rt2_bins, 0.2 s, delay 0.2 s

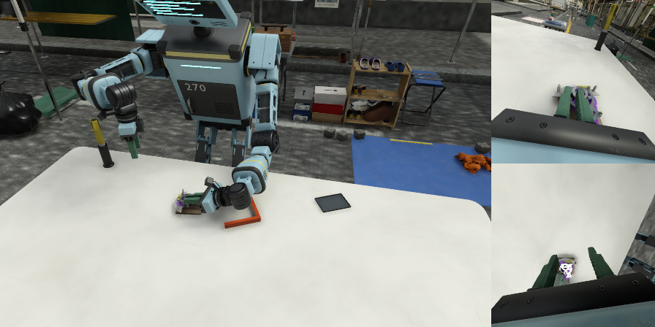R 529 -124 225, 0 0 -100, -93 -38 0, 56. L 562 68 60, -9 -94 -33, -100 10 0, 11. Base. Camera 1319 462 818, -79 -19 -59, -23 97 -1

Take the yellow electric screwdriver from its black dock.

0 111 98 133 128 129 150 125 118 130 129 130 128 111 234 128 128 128
